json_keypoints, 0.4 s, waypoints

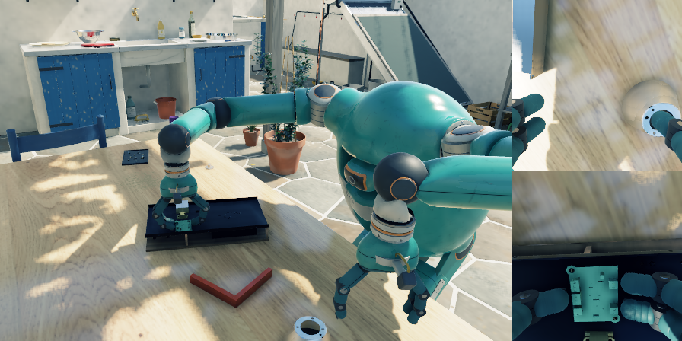R 579 -183 46, -3 1 -100, 94 -35 -3, 40, tips 0 -31 130, 12 27 131, -12 26 131. L 452 345 127, -1 -1 -100, 86 -51 0, 95, tips 0 58 146, 12 -54 147, -12 -54 147. Base. Camera 891 683 590, -48 -78 -39, -86 52 1
{"right": {"points": [582.6, -184.3, 165.6, 551.3, -172.9, 46.5, 607.7, -193.7, 44.8], "thumb": [0.0, -30.7, 130.2], "index": [11.5, 26.7, 130.6], "middle": [-11.5, 26.5, 130.7]}, "left": {"points": [453.3, 346.4, 246.6, 501.7, 315.5, 126.5, 402.6, 373.9, 126.6], "thumb": [0.0, 58.0, 145.7], "index": [11.5, -54.0, 146.8], "middle": [-11.5, -54.3, 147.0]}, "base": [0.0, 0.0, 0.000]}

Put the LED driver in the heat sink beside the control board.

{"right": {"points": [568.3, -213.2, 212.1, 535.3, -202.4, 93.0, 595.3, -222.5, 91.3], "thumb": [0.0, -30.7, 129.2], "index": [11.5, 29.1, 130.5], "middle": [-11.5, 29.0, 130.6]}, "left": {"points": [449.3, 370.0, 237.9, 490.1, 364.8, 116.8, 401.4, 366.7, 119.3], "thumb": [0.0, 47.1, 145.6], "index": [11.5, -35.8, 146.8], "middle": [-11.5, -37.1, 147.0]}}
